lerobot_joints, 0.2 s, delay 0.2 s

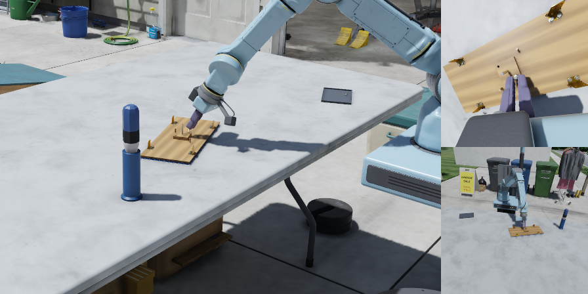R joints -35 50 -5 92 -2 12 18, 625 336 46, 44 20 -88, 22 -97 -11, 6. Torso joints 461. Base. Camera -469 1702 680, 55 -75 -37, -80 -60 4
{"j1.pos": -35.2, "j2.pos": 50.0, "j3.pos": -5.4, "j4.pos": 91.8, "j5.pos": -2.3, "j6.pos": 11.6, "j7.pos": 18.3, "grip.pos": 8, "t1.pos": 460.9, "forward.pos": 0.0, "left.pos": 0.0, "turn_left.pos": 0.0}

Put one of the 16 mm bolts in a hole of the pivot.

{"j1.pos": -35.2, "j2.pos": 50.5, "j3.pos": -5.4, "j4.pos": 91.9, "j5.pos": -2.1, "j6.pos": 11.0, "j7.pos": 18.5, "grip.pos": 0, "t1.pos": 461.0, "forward.pos": 0.0, "left.pos": 0.0, "turn_left.pos": 0.0}
